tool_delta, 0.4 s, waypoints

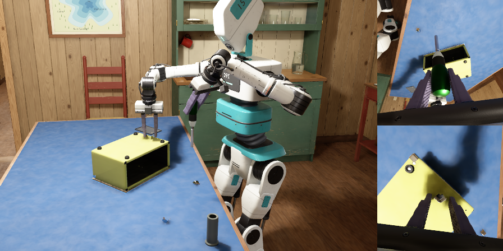R -179 654 1760, 0 100 9, 100 0 -3, 41. L 15 437 1459, -39 83 39, -71 0 -70, 38. Base. Camera 829, 0 33 95, 100 -1 0

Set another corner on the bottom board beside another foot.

R500500504 L500500499500500500463 B500500500
